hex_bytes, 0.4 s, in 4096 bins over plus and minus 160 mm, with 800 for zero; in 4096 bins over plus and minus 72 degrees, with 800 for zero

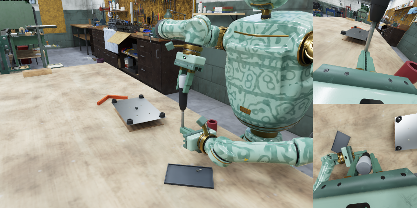R 89 259 793, -23 96 -13, -48 0 88, 31. L 96 425 785, -48 11 87, 88 0 48, 2. Base. Camera 1251, -1 37 93, 100 2 0

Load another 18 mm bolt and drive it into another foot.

8108037C8800800800FEE8017FA7FF7FE804805F88800800800
